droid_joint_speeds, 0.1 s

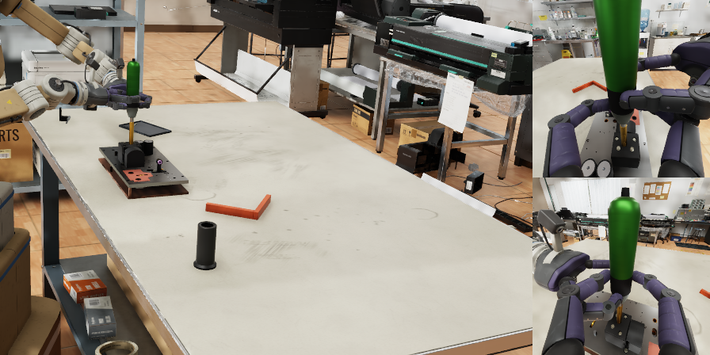R joints 28 33 -44 112 -13 -21 136, 499 -56 977, 69 70 -15, 71 -70 -1, 27, tips 0 -22 145, 0 22 146. L joints 52 23 -73 89 -6 -6 145, 510 -61 948, 49 -85 -18, -87 -50 0, 27, tips 0 24 129, 0 -20 129. Torso joints 478. Base. Camera 833 -2004 1457, 2 94 -33, 100 1 8

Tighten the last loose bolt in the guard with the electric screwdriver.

[0.00, 0.00, 0.00, 0.00, 0.00, 0.00, 0.00, 0.90, 0.000, -0.067, 0.045, 0.000, 0.088, 0.079, 0.00, 0.00, 0.00, 0.00, 0.00, 0.00, 0.00, 0.90, 0.000, 0.000, 0.000, 0.000, 0.000, 0.000, 0.000, 0.000, 0.000, 0.00]
